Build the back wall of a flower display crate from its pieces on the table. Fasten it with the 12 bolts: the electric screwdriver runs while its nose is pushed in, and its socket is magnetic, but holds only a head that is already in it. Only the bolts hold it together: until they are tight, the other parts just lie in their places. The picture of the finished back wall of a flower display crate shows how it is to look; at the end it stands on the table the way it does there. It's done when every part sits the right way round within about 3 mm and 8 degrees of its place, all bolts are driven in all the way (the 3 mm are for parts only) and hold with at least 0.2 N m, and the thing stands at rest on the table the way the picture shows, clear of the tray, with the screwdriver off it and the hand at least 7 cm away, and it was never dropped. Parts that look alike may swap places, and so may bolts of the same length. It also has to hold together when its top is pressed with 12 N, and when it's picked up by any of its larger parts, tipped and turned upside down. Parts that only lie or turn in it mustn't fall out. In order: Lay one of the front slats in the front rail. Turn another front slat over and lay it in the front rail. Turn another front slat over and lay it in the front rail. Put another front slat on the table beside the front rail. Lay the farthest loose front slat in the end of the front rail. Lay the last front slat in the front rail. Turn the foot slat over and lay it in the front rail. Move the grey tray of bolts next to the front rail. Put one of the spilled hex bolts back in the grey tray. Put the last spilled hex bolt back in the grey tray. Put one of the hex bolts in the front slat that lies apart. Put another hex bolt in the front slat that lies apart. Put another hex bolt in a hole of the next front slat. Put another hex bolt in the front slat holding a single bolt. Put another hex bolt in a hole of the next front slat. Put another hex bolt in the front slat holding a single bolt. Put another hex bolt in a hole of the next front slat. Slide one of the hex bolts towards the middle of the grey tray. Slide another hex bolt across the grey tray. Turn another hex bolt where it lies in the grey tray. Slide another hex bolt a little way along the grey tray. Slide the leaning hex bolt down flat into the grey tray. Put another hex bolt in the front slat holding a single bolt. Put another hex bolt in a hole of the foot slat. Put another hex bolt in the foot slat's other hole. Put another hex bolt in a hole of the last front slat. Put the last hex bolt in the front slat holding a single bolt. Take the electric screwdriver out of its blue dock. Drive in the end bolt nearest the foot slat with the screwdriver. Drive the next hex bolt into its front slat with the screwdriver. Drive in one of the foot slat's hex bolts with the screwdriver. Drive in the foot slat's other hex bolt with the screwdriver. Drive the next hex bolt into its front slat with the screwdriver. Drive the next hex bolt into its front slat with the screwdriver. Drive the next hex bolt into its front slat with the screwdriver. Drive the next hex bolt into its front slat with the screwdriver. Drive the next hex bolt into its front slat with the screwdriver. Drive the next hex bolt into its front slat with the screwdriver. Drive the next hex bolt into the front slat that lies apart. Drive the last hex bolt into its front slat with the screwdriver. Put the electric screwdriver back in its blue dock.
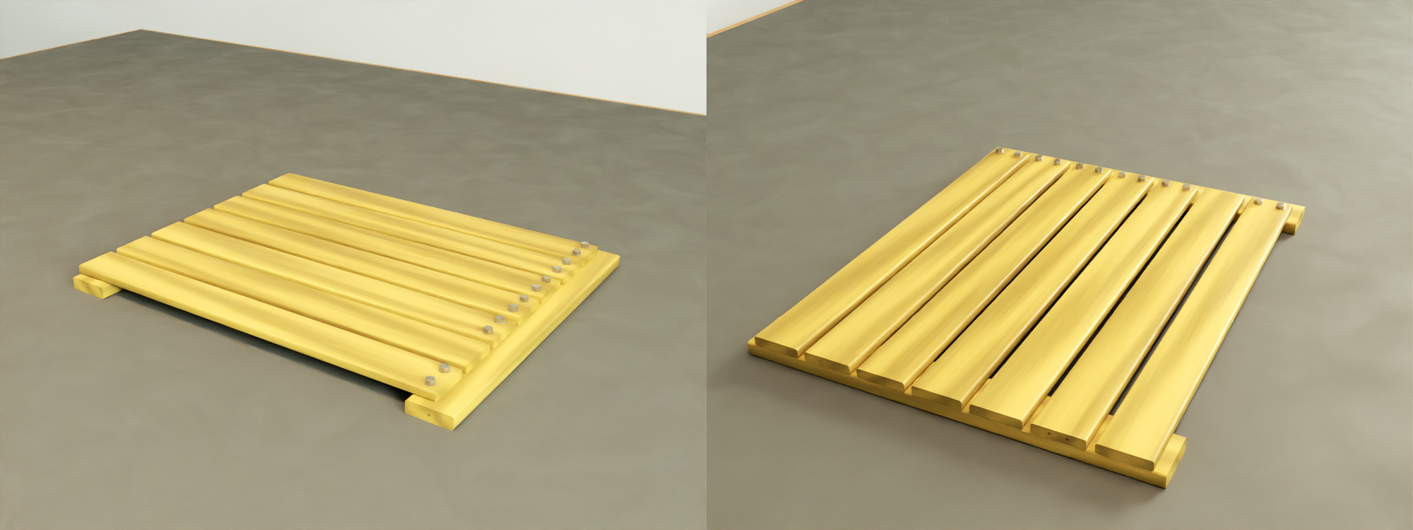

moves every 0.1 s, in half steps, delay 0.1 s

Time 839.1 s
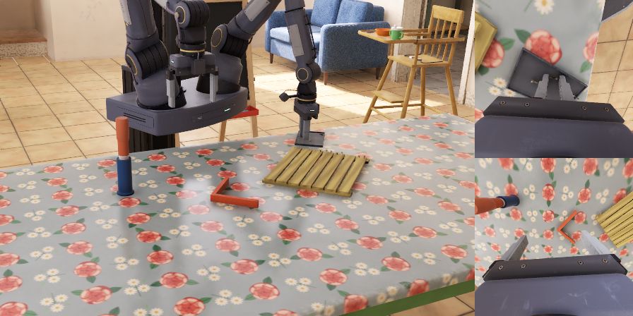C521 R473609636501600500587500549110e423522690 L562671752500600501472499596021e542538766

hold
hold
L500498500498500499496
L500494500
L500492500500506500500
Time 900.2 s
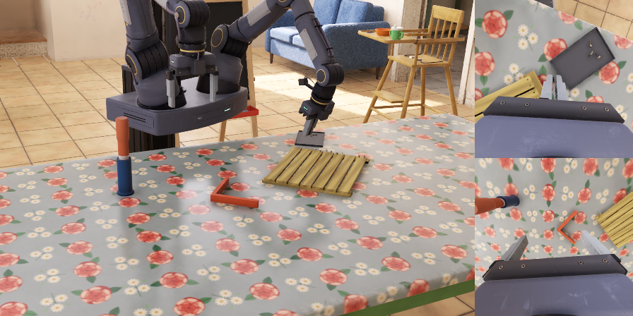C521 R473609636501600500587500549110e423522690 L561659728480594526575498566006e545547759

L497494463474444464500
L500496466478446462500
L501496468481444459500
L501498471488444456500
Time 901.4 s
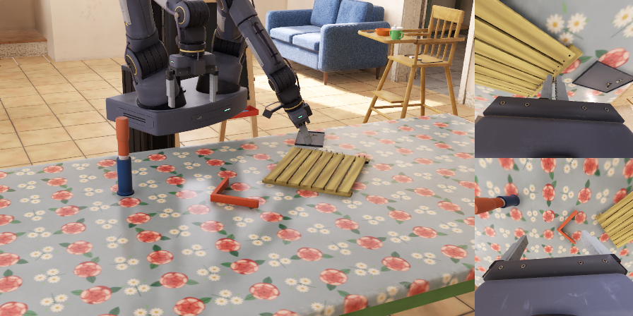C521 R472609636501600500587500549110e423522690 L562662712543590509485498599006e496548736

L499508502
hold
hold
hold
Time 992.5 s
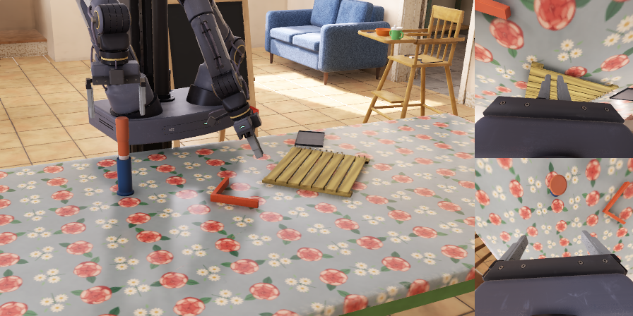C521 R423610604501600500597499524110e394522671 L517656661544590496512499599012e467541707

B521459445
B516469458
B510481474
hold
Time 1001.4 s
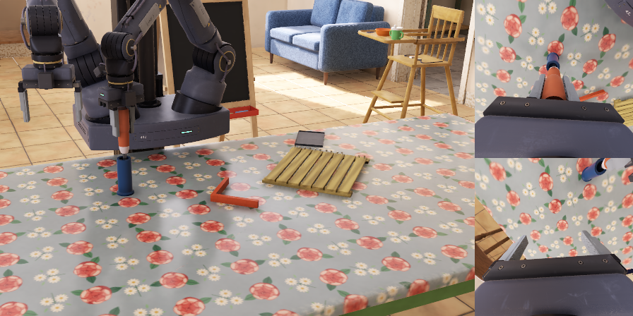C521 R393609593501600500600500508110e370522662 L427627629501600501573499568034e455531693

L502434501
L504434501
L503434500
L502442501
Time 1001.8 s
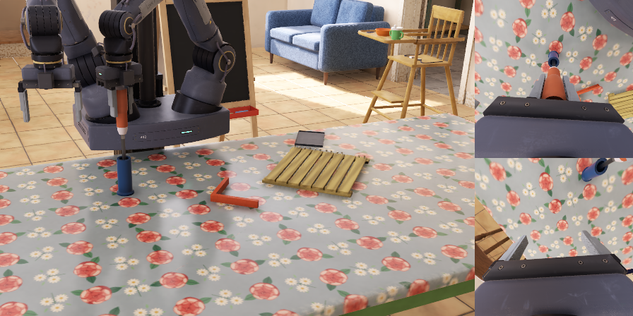C521 R393609593501600500600499508110e370522662 L426614629501600501573499568034e457528696

L500452503
L498468503
L498480503
hold
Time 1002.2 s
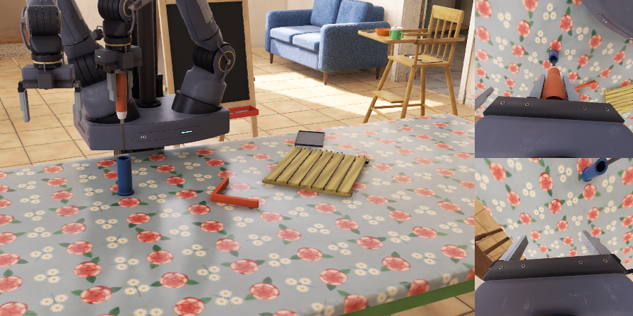C521 R393609593501600500600500508110e370522662 L426604629501600501573499568034e458526698

hold
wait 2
L502496501
hold
hold
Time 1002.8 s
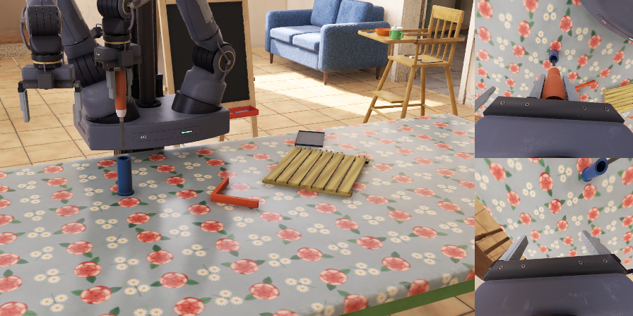C521 R393609593501600500600500508110e370522662 L426603629501600501573499568034e458526698

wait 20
L502498504
R502492501 L510498510
R505486504500500500460 L521496518500498500500
R517480507502502501460 L540496530500494500500
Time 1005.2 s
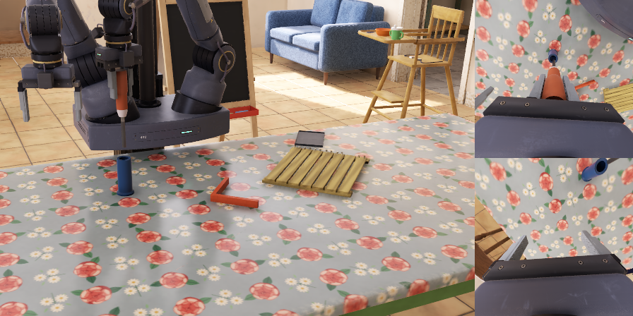C521 R393609592501600500600499508110e370522662 L427604630501600501573499568034e459526699

R531480515503504500460 L556498541500492500500e529474538
R551482522504508501500 L574498552500490500500
R566486531507512500500 L583498559500490500500
R583496539510514500460 L588498562500490500500
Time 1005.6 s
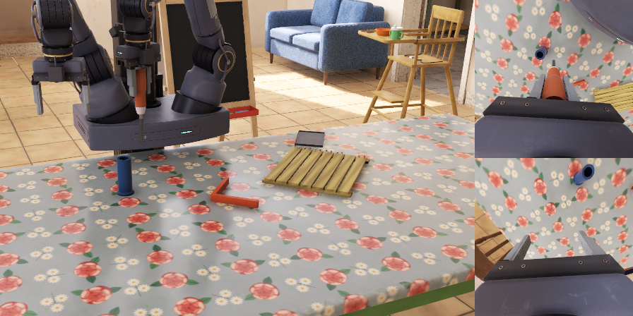C521 R401605596500600502600500504090e371522663 L440604639501600500569499573034e465521707

R593506546513516499460 L592500565500488500500
R597508551513516499460 L594502569500488500500
R598508552513516499460 L597504571501490498500
R599508551511516498460 L594506571501490498500
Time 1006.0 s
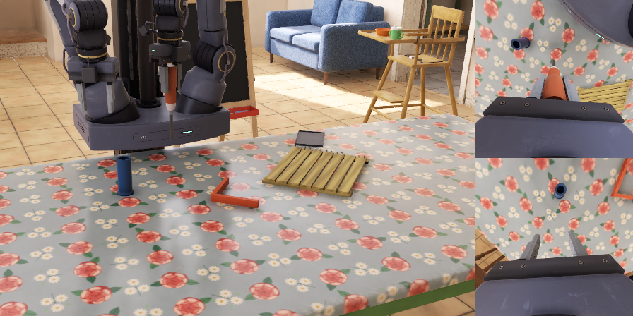C521 R420606605501599511600500493049e376522660 L459605652500600500563500578034e479515719

R600508546511516498470 L589506568500490500500
R598510545511518498500 L589504565500490500500
R597514547512518497500 L588502562501490498500
R599516548511516495500 L591504562501490498500
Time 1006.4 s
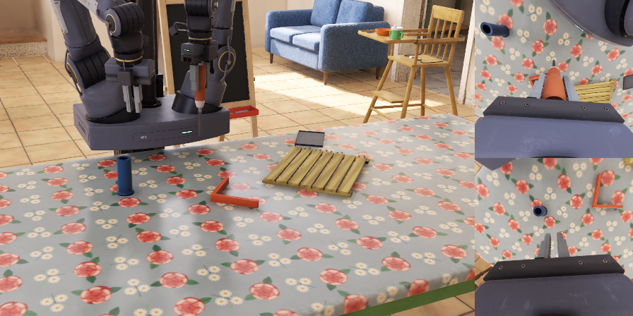C521 R441609614503598519598500480012e384524654 L478606666500600500557500582034e494513733

R598516545511516495500 L593506563501492498500
R600518546511516495500 L593504566500492500500
R602522547511516495500 L595502567500490500500
R603526553511516495500 L593504566501490498500
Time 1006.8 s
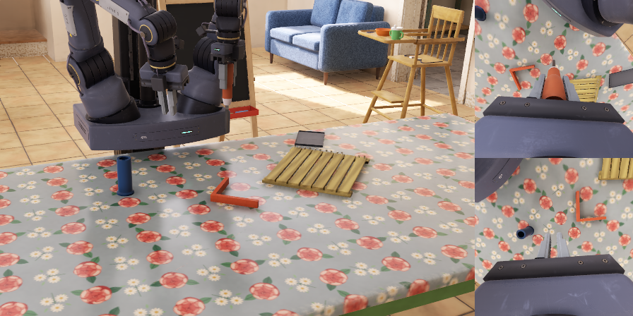C521 R462613624509596526595500469012e395526649 L497608679500600500552500586034e508517748

R603530553511516495500 L592506565501490498500e553542576
R598532549511516495500 L590506563501490498500
R595532547510516493500e557530480 L592506567501490498500
R593530546510516493500 L589506568501490498500
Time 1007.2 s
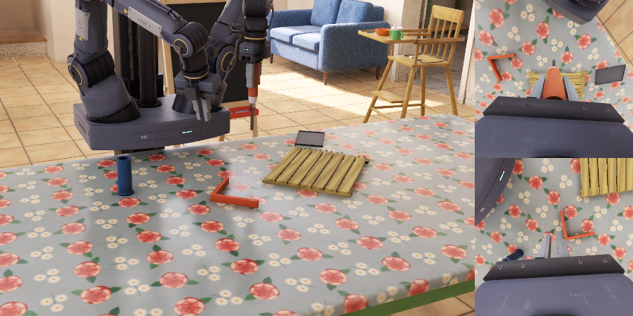C521 R483619634514594532591501458012e408531645 L517610692500600500546500589034e520526765

R595530547510516493500 L584510564501488498500e512544568
R595530547509516492500 L587512561501488498500
R590530543509516492500 L588512559501488498500
R589534541509516492500 L584512554500490497500e494520535
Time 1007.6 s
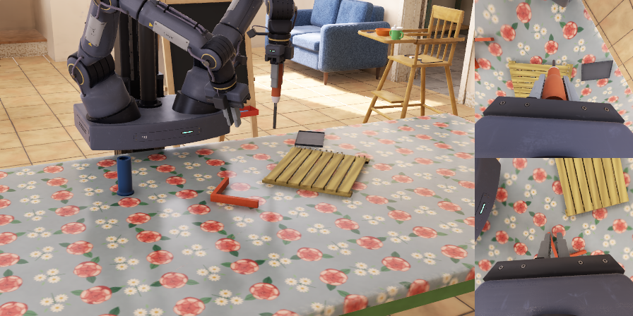C521 R503626644522590537585500448012e421537643 L535613706499600501538500592034e523536780

R593538539509516492500 L575512547500490497500
R594540537508516493500 L559514538501492498500
R596540535509516492500 L542516531501494498500e501508508
R591538535509516492500 L521512518
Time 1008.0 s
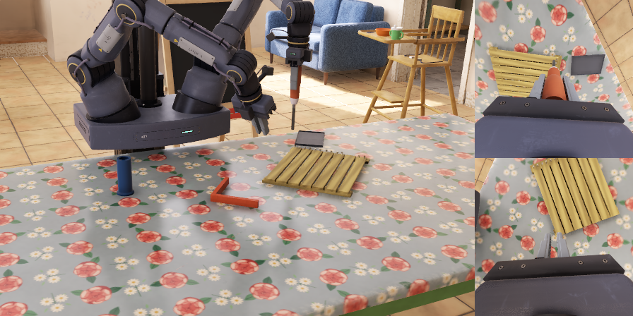C521 R524634652530587540579501438012e435546643 L549617715500600501532499595034e522539786

R591540535509516492500 L507506508
R587542537507516490500 L500500503
R586542538507516490500
R589542541507516490500
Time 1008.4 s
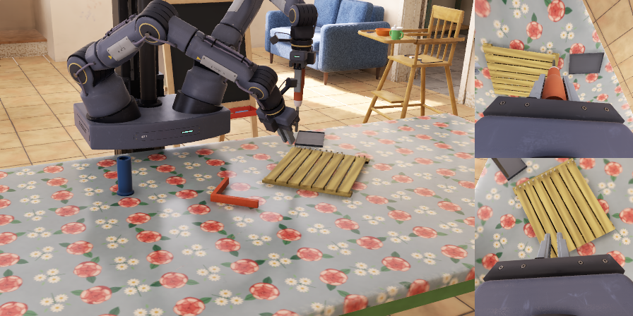C521 R543643660540582541571501430012e449558646 L551619717500600501532499595034e522540787

R589540538504514491500
R574542532503512492500
R557544527503510492500
R537540517502508494500
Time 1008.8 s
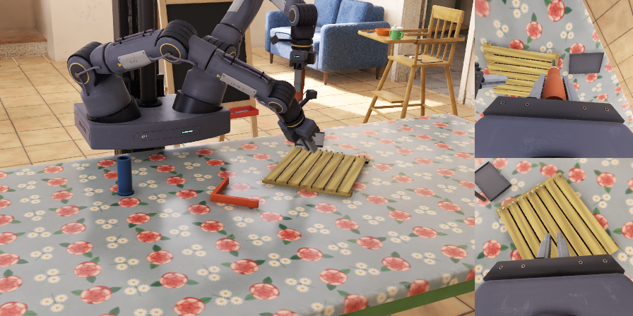C521 R560653668547578540564500424012e461571653 L552619717500600501532499595034e522540786

R522532511
R509522504500502497500
R500516503 L497498500
R498506499
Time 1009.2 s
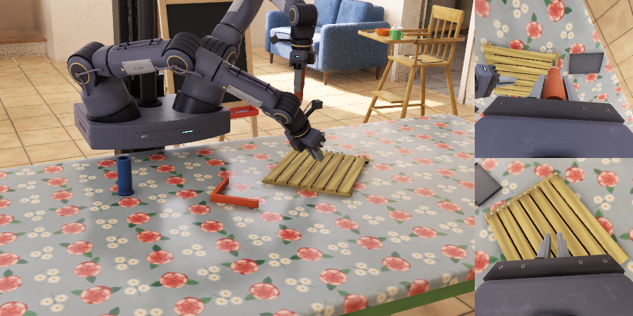C521 R565659670550577540562500422012e465579656 L552619717500600501532499595034e522540786

R497502500
hold
hold
hold
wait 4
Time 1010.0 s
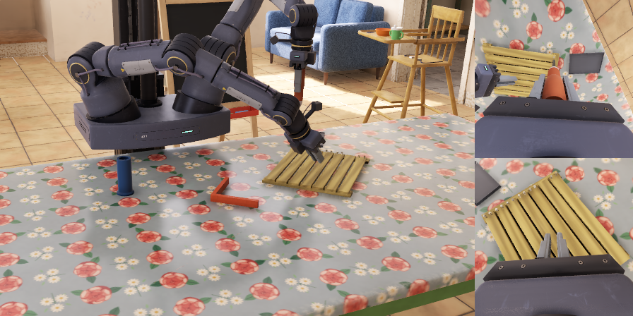C521 R565660670550577539562500422012e465580655 L552619717500600501532499595034e522540786

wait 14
R497498500500500500488
R497502500
R499510502
R499518502501500498500
R497524500
R497520500
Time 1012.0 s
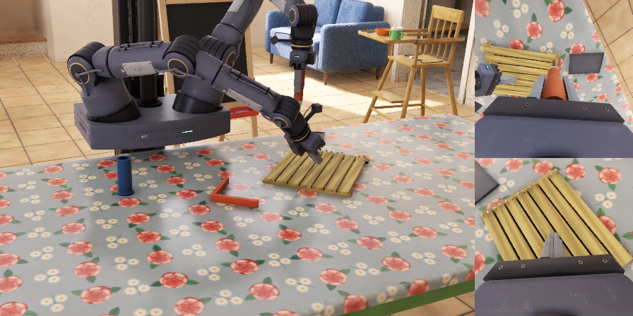C521 R565662670550577540562500422000e465582655 L552619717500600501532499595034e522540786

R498514503
hold
hold
R497498500
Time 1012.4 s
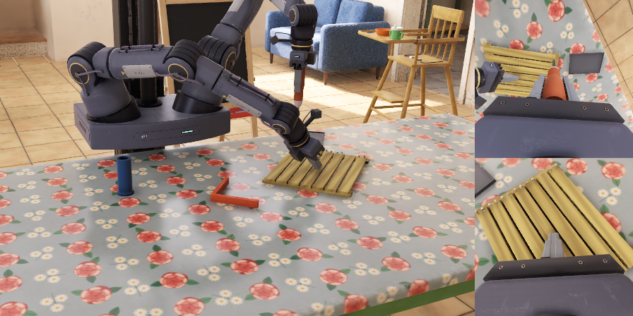C521 R565666670550577540562500422000e466584655 L552619717500600501532499595034e522540786

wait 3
R499500502
R499502502
R497504500
R497502500
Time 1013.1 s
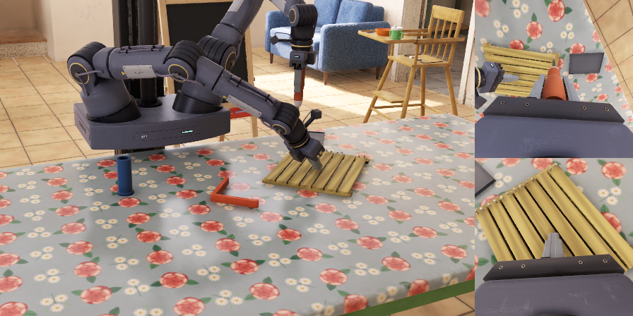C521 R565666670550577540562500422000e466585655 L552619717500600501532499595034e522540786

R497504500
hold
R497506500
hold
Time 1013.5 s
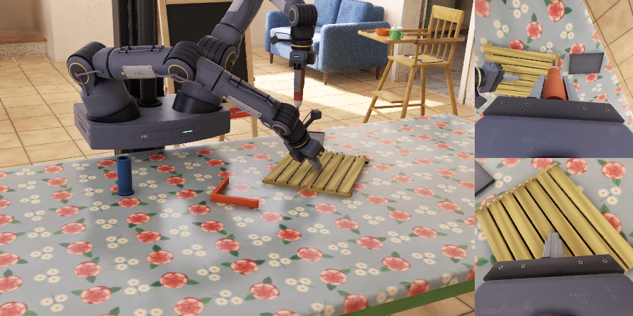C521 R565666670551576540562500422000e466585655 L551619717500600501532499595034e522540786

hold
hold
hold
hold
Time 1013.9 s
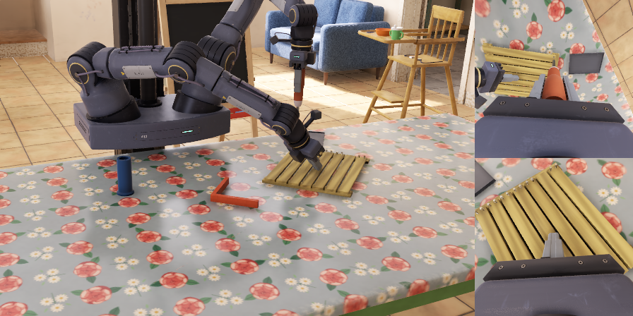C521 R565666670551576540562500422000e466585655 L551619717500600501532499595034e522540786

hold
hold
hold
hold
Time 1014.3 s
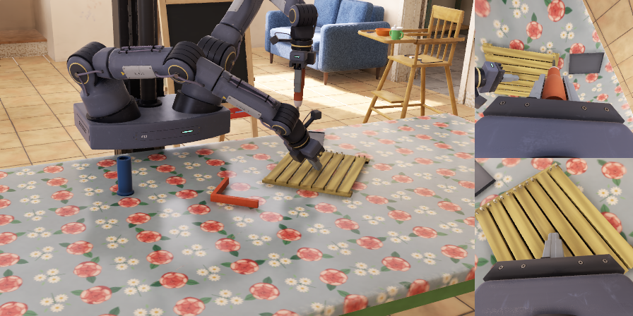C521 R565666670551576540562500422000e466585655 L551619717500600501532499595034e522540786

hold
hold
hold
hold
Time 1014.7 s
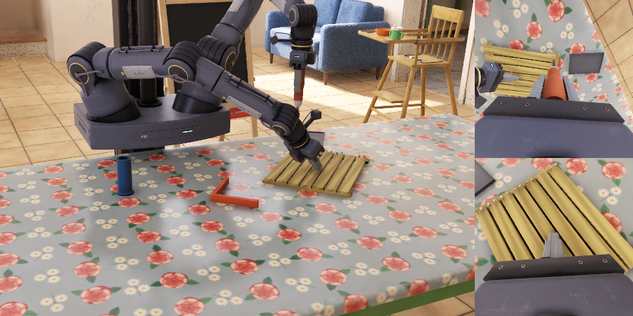C521 R565666670551576540562500422000e466585655 L551619717500600501532499595034e522540786

hold
hold
hold
hold
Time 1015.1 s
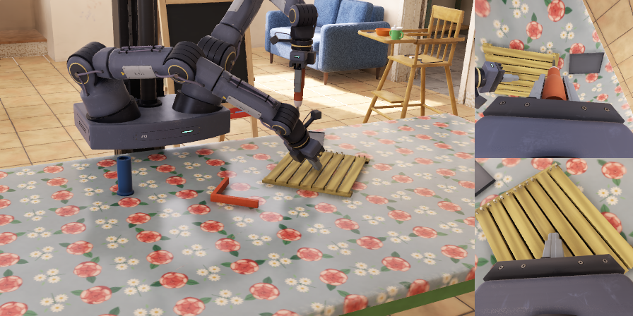C521 R565666670551576540562500422000e466585655 L551619717500600501532499595034e522540786

hold
hold
hold
hold
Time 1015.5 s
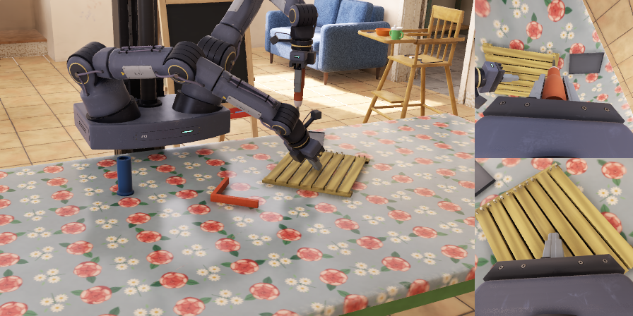C521 R565666670551576540562500422000e466585655 L551619717500600501532499595034e522540786

hold
hold
hold
hold
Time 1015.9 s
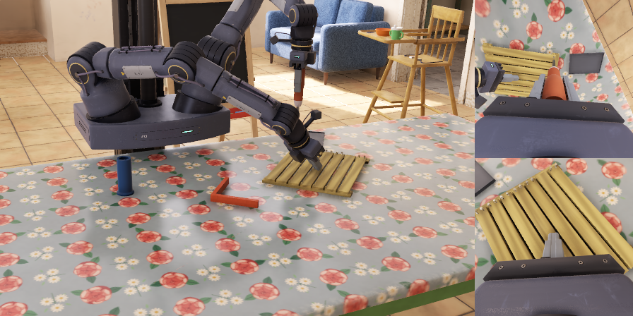C521 R565666670551576540562500422000e466585655 L551619717500600501532499595034e522540786

hold
hold
hold
hold
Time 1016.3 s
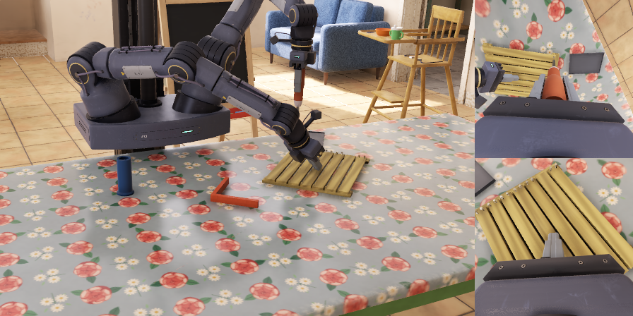C521 R565666670551576540562500422000e466585655 L551619717500600501532499595034e522540786

hold
hold
hold
hold
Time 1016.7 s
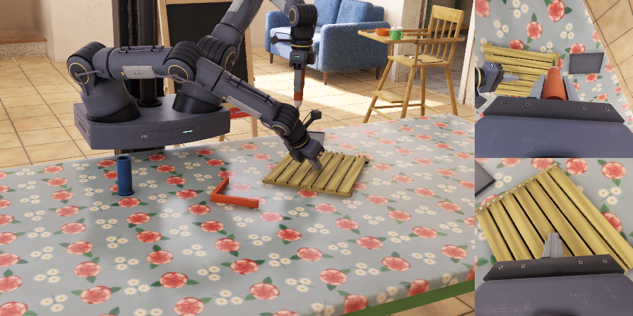C521 R565666670551576540562500422000e466585655 L551619717500600501532499595034e522540786

hold
hold
hold
hold
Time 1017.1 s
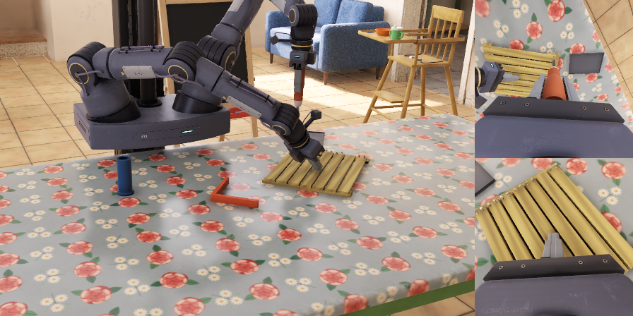C521 R565666670551576540562500422000e466585655 L551619717500600501532499595034e522540786

hold
hold
hold
hold
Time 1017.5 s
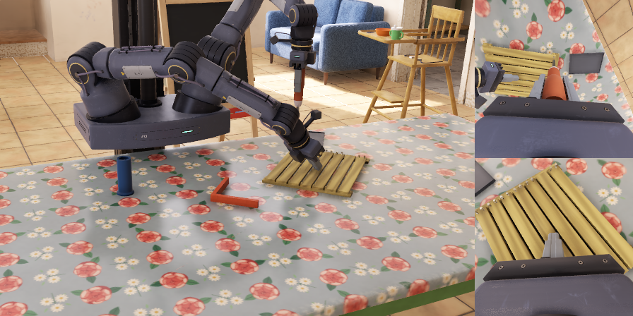C521 R565666670551576540562500422000e466585655 L551619717500600501532499595034e522540786

hold
hold
hold
hold
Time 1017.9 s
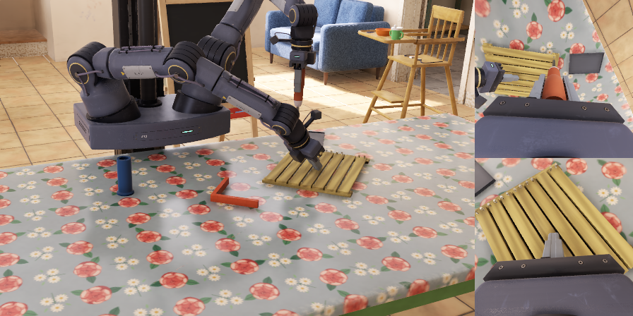C521 R565666670551576540562500422000e466585655 L551619717500600501532499595034e522540786

hold
hold
hold
hold
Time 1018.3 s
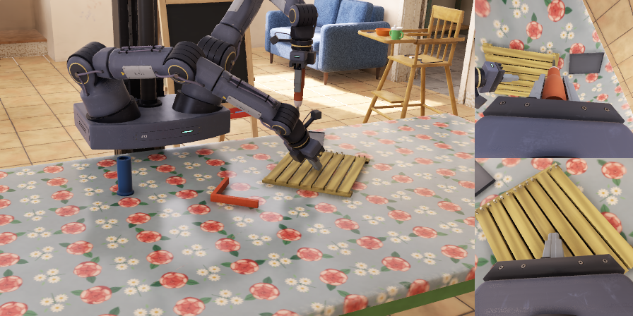C521 R565666670551576540562500422000e466585655 L551619717500600501532499595034e522540786

hold
hold
hold
hold
L497498500
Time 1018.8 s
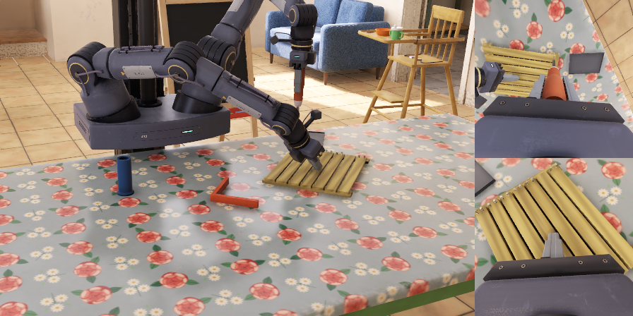C521 R565666670551576540562500422000e466585655 L551619717500600501532499595034e522540786

L498504503
L498514503
L497526500
L498534499
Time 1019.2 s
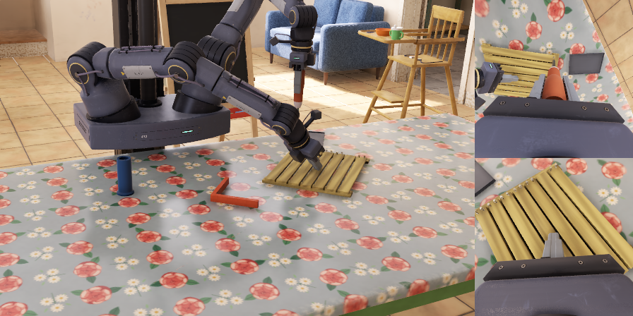C521 R565666670551576540562500422000e466585655 L551621717500600501532499595034e522540786

L497536500e513502489
L499530502
L499518502
L496508502
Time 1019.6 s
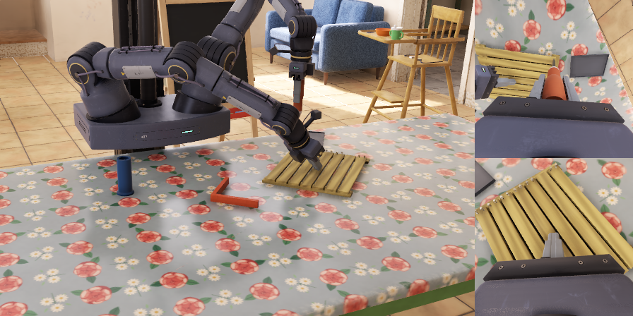C521 R565666670551576540562500422000e466585655 L552628717500600501532499595034e525540784

hold
hold
hold
hold
